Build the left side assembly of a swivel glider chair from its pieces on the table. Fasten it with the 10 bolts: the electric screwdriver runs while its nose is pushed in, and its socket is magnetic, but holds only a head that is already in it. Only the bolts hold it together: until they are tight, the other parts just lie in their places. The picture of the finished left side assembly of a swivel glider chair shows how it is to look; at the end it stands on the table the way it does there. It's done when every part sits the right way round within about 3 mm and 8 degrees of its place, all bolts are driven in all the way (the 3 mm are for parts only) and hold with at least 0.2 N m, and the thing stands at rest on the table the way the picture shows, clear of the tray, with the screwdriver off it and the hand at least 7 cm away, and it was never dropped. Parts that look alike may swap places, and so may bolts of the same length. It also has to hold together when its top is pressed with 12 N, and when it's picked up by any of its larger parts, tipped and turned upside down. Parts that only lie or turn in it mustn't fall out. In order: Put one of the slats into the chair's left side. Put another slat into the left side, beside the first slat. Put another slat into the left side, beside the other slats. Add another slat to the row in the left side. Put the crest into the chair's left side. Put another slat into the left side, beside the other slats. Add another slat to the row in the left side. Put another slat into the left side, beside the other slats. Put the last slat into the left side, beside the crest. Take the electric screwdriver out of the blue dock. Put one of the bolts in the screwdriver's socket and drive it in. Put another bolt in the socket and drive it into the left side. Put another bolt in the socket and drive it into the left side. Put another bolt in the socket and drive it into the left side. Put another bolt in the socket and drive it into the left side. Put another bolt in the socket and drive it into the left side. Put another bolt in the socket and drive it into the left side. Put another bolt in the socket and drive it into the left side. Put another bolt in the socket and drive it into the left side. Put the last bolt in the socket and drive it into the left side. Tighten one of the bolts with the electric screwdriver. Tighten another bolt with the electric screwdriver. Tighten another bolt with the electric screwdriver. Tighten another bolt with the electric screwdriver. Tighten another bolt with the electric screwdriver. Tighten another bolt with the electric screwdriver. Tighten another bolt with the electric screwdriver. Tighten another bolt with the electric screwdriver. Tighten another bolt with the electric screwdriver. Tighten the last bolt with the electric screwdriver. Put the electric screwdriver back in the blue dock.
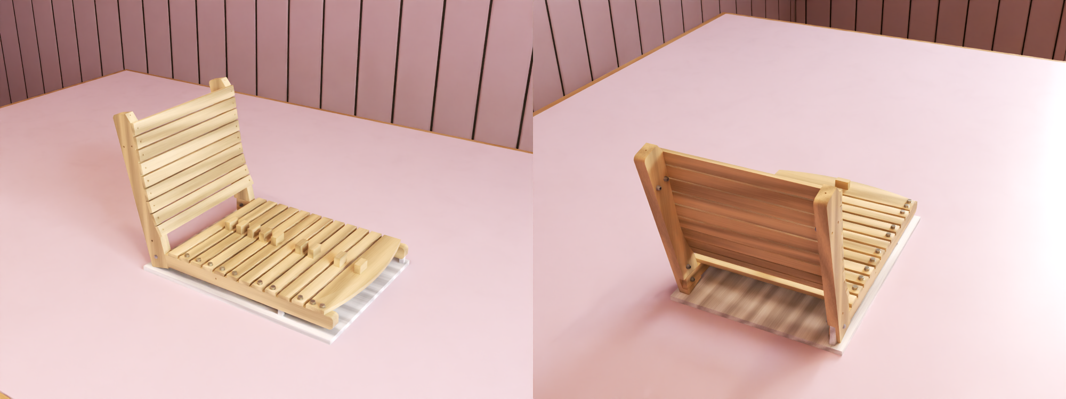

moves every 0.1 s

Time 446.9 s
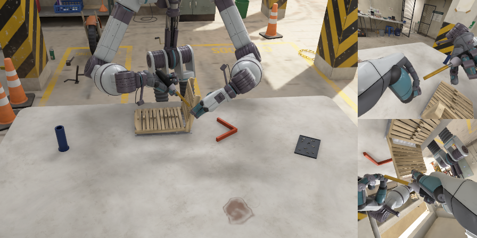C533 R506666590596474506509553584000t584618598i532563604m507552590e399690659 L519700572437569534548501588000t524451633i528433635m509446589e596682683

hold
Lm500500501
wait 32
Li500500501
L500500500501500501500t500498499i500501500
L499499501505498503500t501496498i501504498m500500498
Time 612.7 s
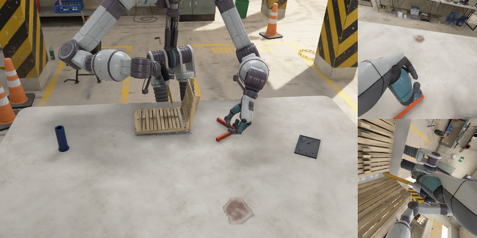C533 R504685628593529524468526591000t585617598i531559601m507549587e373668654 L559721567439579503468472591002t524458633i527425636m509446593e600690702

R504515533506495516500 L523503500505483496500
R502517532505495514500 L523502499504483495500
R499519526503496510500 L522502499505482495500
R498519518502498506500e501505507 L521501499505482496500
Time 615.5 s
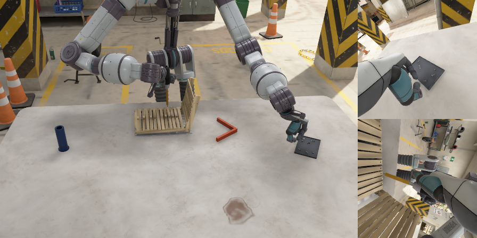C533 R504699642584543532459513590000t585617598i531559601m507549587e375670655 L634733561501599487424492435002t524458633i527425636m509446593e591667663

L509515500
L502511500
L499506501499500500500
R500499500
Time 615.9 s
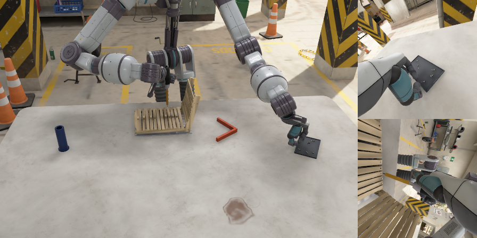C533 R504699642584543532459513590000t585617598i531559601m507549587e375671655 L635737561502599487425493434002t524458633i527425636m509446593e590665661

hold
hold
hold
hold
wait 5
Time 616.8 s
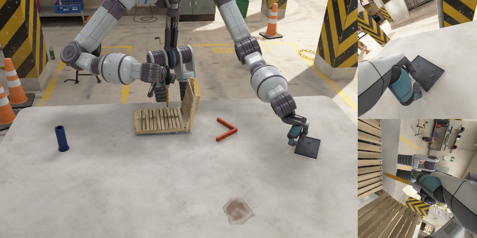C533 R504699642584543532459513590000t585617598i531559601m507549587e375671655 L635737561502599487425493434002t524458633i527425636m509446593e590666661

hold
hold
hold
hold
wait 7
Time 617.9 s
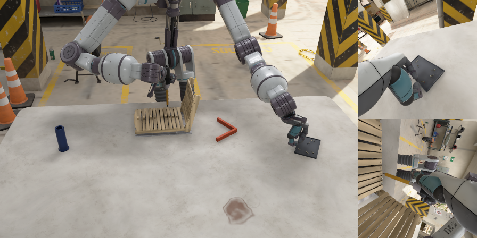C533 R504699642584543532459513590000t585617598i531559601m507549587e375671655 L635737561502599487425493434002t524458633i527425636m509446593e590666661

hold
hold
hold
hold
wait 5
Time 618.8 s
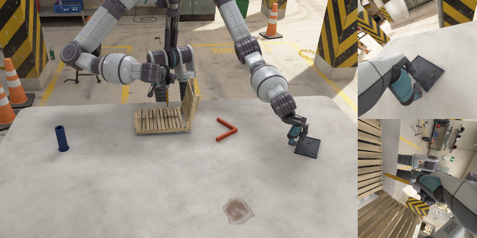C533 R504699642584543532459513590000t585617598i531559601m507549587e375671655 L635737561502599487425493434002t524458633i527425636m509446593e590666661

hold
R500500500
R500501500
R500502500
R500503499
hold
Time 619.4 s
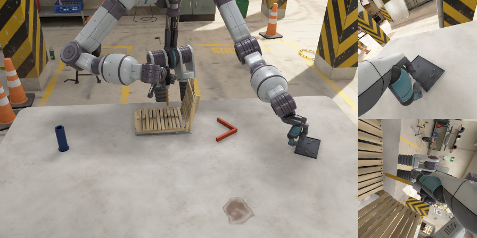C533 R504700642584543532459513590000t585617598i531559601m507549587e375671655 L635737561502599487425493434002t524458633i527425636m509446593e590666661

R501502499
hold
hold
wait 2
R500500501
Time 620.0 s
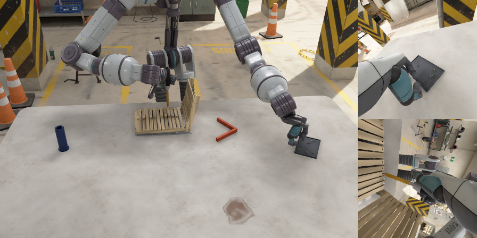C533 R504701642584543532459513590000t585617598i531559601m507549587e376671655 L635737561502599487425493434002t524458633i527425636m509446593e590666661

R501501501
hold
R500500501
R500499500
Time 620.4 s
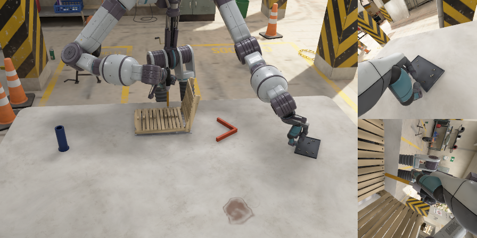C533 R505701642584543532459513590000t585617598i531559601m507549587e376671655 L635737561502599487425493434002t524458633i527425636m509446593e590666661

hold
R500499499
hold
hold
R501500501
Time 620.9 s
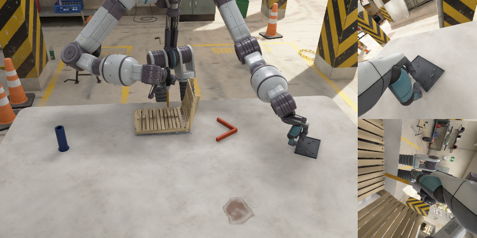C533 R505701642584543532459513590000t585617598i531559601m507549587e376671655 L635737561502599487425493434002t524458633i527425636m509446593e590666661

R500500501
hold
R499500499
R499501499
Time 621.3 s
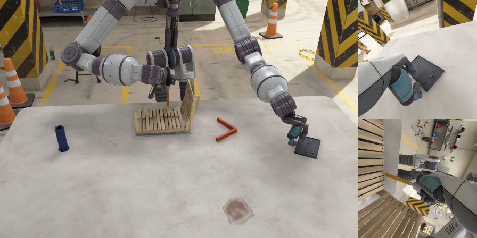C533 R505701642584543532459513590000t585617598i531559601m507549587e376671655 L635737561502599487425493434002t524458633i527425636m509446593e590666661

hold
R500500500
hold
hold
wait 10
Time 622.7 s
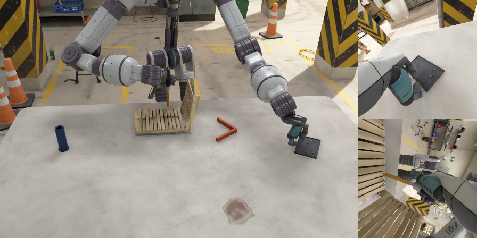C533 R505701642584543532459513590000t585617598i531559601m507549587e376671655 L635737561502599487425493434002t524458633i527425636m509446593e590666661

hold
hold
hold
hold
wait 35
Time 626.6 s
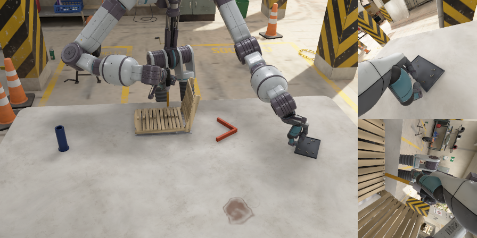C533 R505701642584543532459513590000t585617598i531559601m507549587e376671655 L635737561502599487425493434002t524458633i527425636m509446593e590666661

R499501500
R498503500
R499503501
R500502501
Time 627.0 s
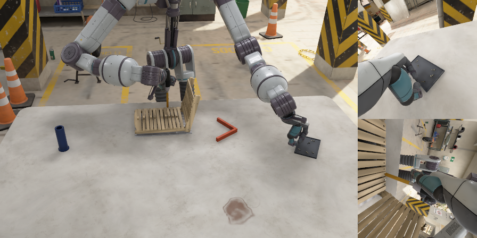C533 R504703642584543532459513590000t585617598i531559601m507549587e376671656 L635737561502599487425493434002t524458633i527425636m509446593e590666661

R500501500
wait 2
L500500500
hold
R499500499
R500500499
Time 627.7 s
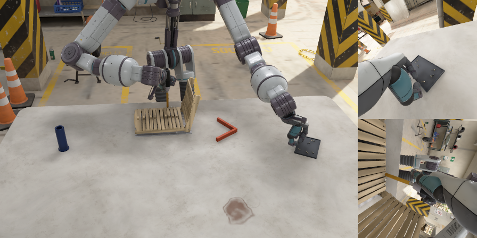C533 R504703642584543532459513590000t585617598i531559601m507549587e376671655 L635737561502599487425493434002t524458633i527425636m509446593e590666661

R501500499
hold
R499500500
R499501500
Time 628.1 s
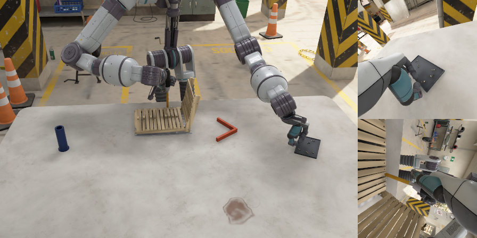C533 R504703642584543532459513590000t585617598i531559601m507549587e376671655 L635737561502599487425493434002t524458633i527425636m509446593e590666661

hold
hold
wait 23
R500500500
R500498500
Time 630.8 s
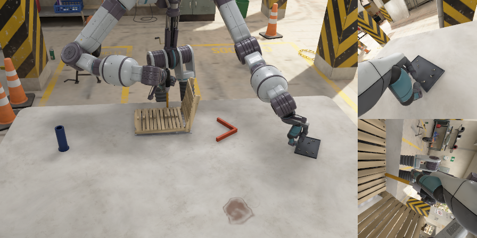C533 R504703642584544532459513590000t585617598i531559601m507549587e376671655 L635737561502599487425493434002t524458633i527425636m509446593e590666661

hold
hold
hold
R501500501
hold
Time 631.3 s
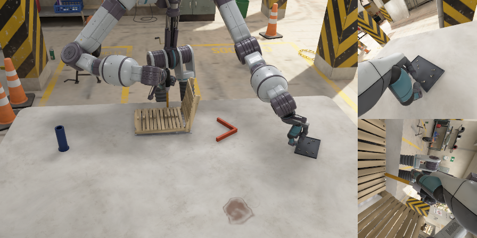C533 R504702642584543532459513590000t585617598i531559601m507549587e376671656 L635737561502599487425493434002t524458633i527425636m509446593e590666661

R499499500
R499499500
R500500500
hold
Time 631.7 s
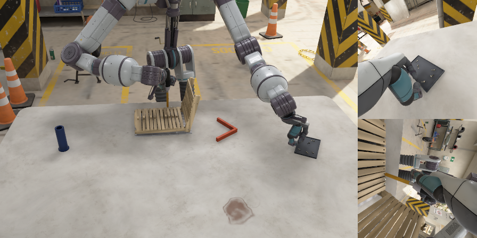C533 R504702642584543532459513590000t585617598i531559601m507549587e376671656 L635737561502599487425493434002t524458633i527425636m509446593e590666661

R499500499
R499501499
R501501500
hold
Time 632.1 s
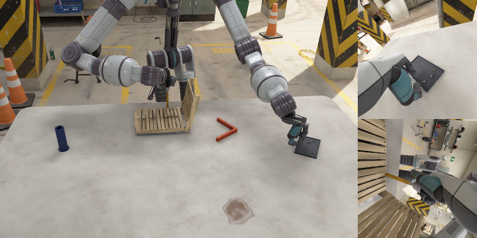C533 R504703641584543532459513590000t585617598i531559601m507549587e376671655 L635737561502599487425493434002t524458633i527425636m509446593e590666661

R501501500
hold
hold
hold
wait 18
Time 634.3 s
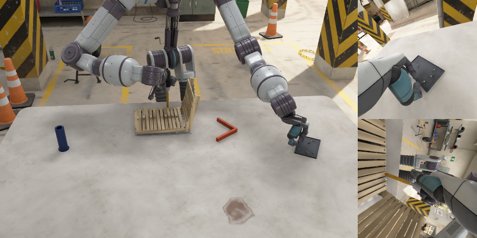C533 R505703641584544532459513590000t585617598i531559601m507549587e376671655 L635737561502599487425493434002t524458633i527425636m509446593e590666661

hold
hold
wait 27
R500501500 L502501499
R500502500 L504502498
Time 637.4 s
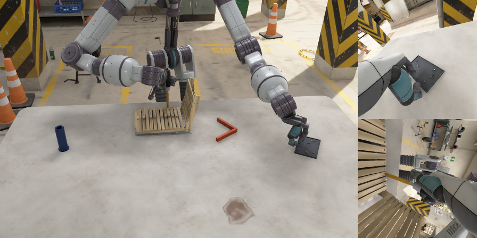C533 R505703641584544532459513590000t585617598i531559601m507549587e376671655 L635737561502599487425493434002t524458633i527425636m509446593e590665661

R500503500 L504504496
R500504500 L504506496
L504507496
L503507496
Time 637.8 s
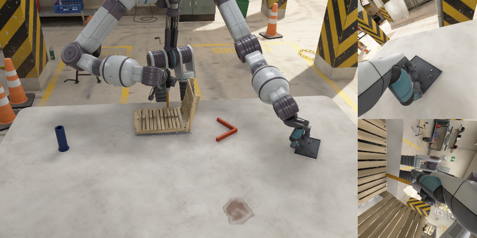C533 R505704642584544532459513590000t585617598i531559601m506549587e376672655 L637740559502599487425493434002t524458633i527425636m509446593e589662658

R500502500 L501507496
R499503500 L500506498
L500505499
L500504500
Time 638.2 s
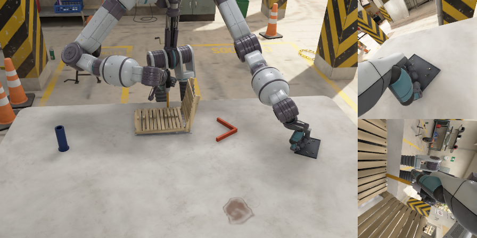C533 R504704642584544532459513590000t585617598i531559601m506549587e376672655 L637742558502599487425493434002t524458633i527425636m509446593e588660655

Rm501502494 L500503500
L500503500
R499502500
Ri500499495
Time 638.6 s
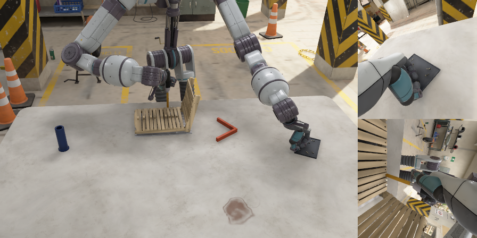C533 R504704642584544532459513590000t585617598i531559601m507549587e376671655 L637742558502599487425493434001t524457632i527425636m509446593e588660655

R500502500 Lt500499501i500502500
Lt500495501i501505500
hold
Li500505500
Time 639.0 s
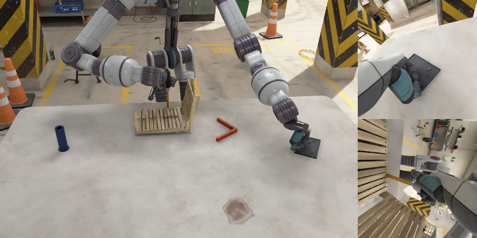C533 R504704642584544532459513590000t585617598i531559601m507549587e376672655 L637743558502599487425493434000t525453633i528430635m509446593e588660655

L500499500t500497500i500504500
L500502500t499497500i500504500
L500502499t499496500
Lt500499499m500500499
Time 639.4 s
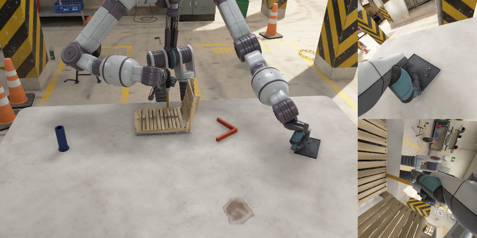C533 R504704642584544532459513590000t585617598i531559601m507549587e376671655 L637742558502599487425493434000t524451634i528434635m509446593e588660655

Lt501497498i501504498m500500497
Lm500501496
L500501500t501496498i501504498m500500496
L500499500t500498499i500503499m500500496
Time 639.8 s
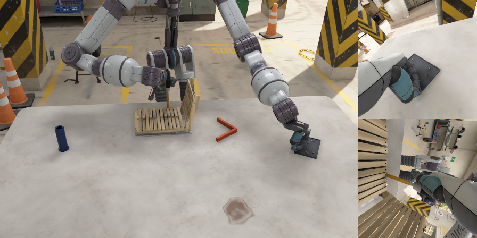C533 R504704642584544532459513590000t585617598i531559601m507549587e376672655 L637743558502599487425493434000t525450633i528434635m509446588e588660655

L500497500m500500496
L500495500m500500497
L500493501t501497498i501503498m500499497
L500491501t501496498i501504498m500499497
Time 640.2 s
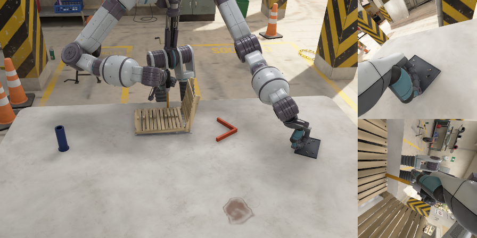C533 R504704642584544532459513590000t585617598i531559601m507549587e376672655 L637740558502599487425493434000t524451633i528435635m509446584e589661657

L500490500t501495498m500499497
L499491500t500495498m500499497
L499493500i500505498m500499497
L500496500i501505497
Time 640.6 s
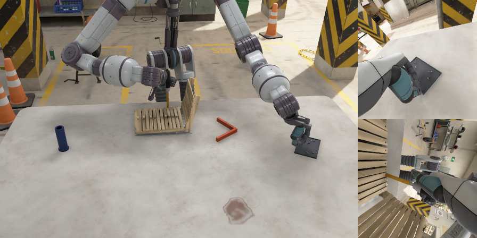C533 R504704642584544532459513590000t585617598i531559601m507549587e376672656 L637736559502599487425493434000t524450633i528435635m509444580e590662658

L500498500501499500500
Lm500500499
hold
hold
hold
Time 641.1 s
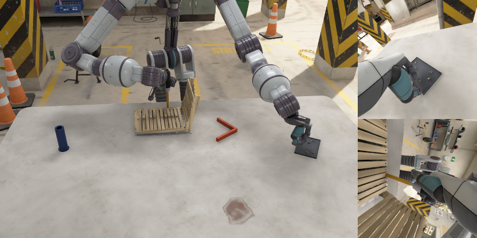C533 R504704642584544532459513590000t585617598i531559601m507549587e376672656 L637736559502599488426493434000t524450633i528435635m509444579e590661657

hold
hold
hold
hold
hold
hold
hold
hold
hold
hold
hold
hold
hold
hold
Lt501496498
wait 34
L499500500500501500500
R500500499 L492496500498503501500t502496498e506511511
R499499499500500499500 L483492500496506502500
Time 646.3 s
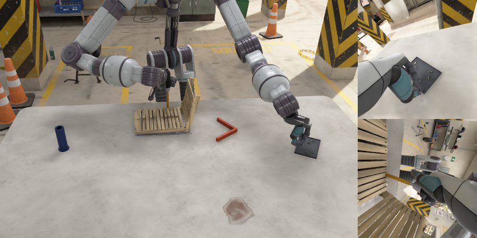C533 R504704642584544532459513590000t585617598i531559601m507549587e376672655 L636735558501599487424492435000t524451633i528435635m509444579e591663659

R495498501499500495500 L474492500494510503500
R489498502498500491500 L468493500492514505500t501496498
R484498503497500487500 L465496501491515505500
R481498502497500484500e480492527 L466497502490515505500
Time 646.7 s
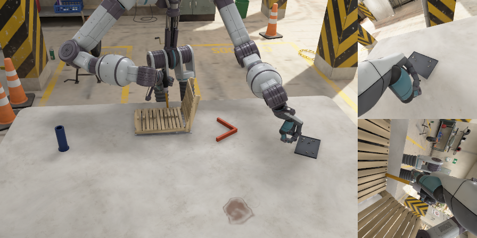C533 R501702642588535531461521590000t585617598i531559601m507549587e371669660 L623732558493597477415482451000t525451633i528435635m509444579e592676672

R480499503497500484500 L467498500490516506500
R481500504496500484500 L470499499490516506500
R481501504496500484500 L472499499490516506500
R481502504497500484500 L473499500490516506500e505515526
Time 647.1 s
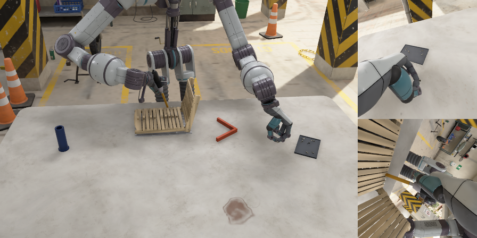C533 R493701644594515530467534588000t585617598i531559601m507549587e364666672 L609731558479592467408470476000t525451633i528435635m509444579e591685684

R487500503498500490500 L474498499490516505500e510511525
R494497501499501496500 L473499499490516505500e512508523
R497493500 L475500499490515506500
R497488500 L475500500490516506500
